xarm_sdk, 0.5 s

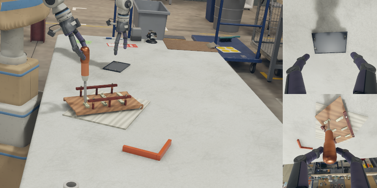R 426 -214 232, 50 10 -86, -14 99 3, 29, tips 0 -24 145, 0 21 146. L 389 384 98, 0 0 -100, 6 100 0, 114, tips 0 66 146, 0 -65 147. Base. Camera 1027 -1787 739, -21 91 -36, 96 26 9
right.set_servo_cartesian([426.4, -214.3, 231.7, 177.8, 30.9, -173.0])
right.set_gripper_position(193)
right.move_thumb(0.0, -23.8, 145.2)
right.move_index(0.0, 21.5, 145.7)
left.set_servo_cartesian([389.5, 384.4, 98.2, -179.8, 0.1, 176.5])
left.set_gripper_position(770)
left.move_thumb(0.0, 65.9, 146.1)
left.move_index(0.0, -64.9, 146.8)
base.move(0.0, 0.0, 0.0)

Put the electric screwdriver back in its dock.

right.set_servo_cartesian([427.2, -214.5, 258.9, 177.8, 30.8, -173.1])
right.set_gripper_position(92)
right.move_thumb(0.0, -0.7, 136.2)
right.move_index(0.0, -12.3, 129.4)
left.set_servo_cartesian([389.8, 384.3, 98.1, -179.9, 0.1, 176.5])
left.move_thumb(0.0, 65.1, 146.2)
left.move_index(0.0, -64.6, 146.5)
base.move(0.0, 0.1, 0.0)
